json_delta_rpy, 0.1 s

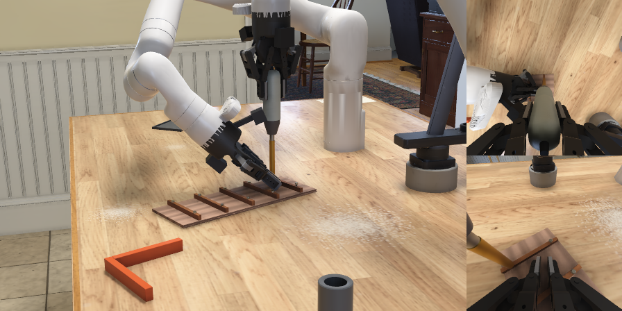R 324 -52 32, -72 13 -68, 17 99 0, 10. L 302 -99 205, 0 -1 -100, -94 -35 0, 36. Camera 678 1230 450, -21 -94 -27, -97 22 -3

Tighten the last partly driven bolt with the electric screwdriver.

{"left": {"position": {"x": -0.2, "y": 0.0, "z": 4.6}, "grip": 0.30}}
